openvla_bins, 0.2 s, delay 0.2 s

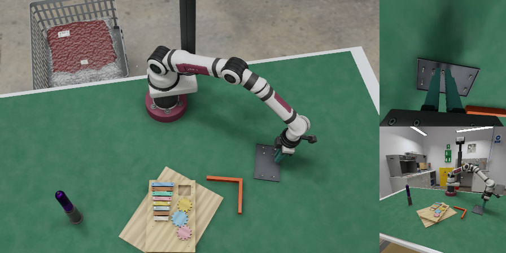R 329 116 1636, -12 49 86, -5 87 -50, 9. Camera 1504, -1 -50 -87

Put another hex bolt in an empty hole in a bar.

128 129 129 128 128 129 61
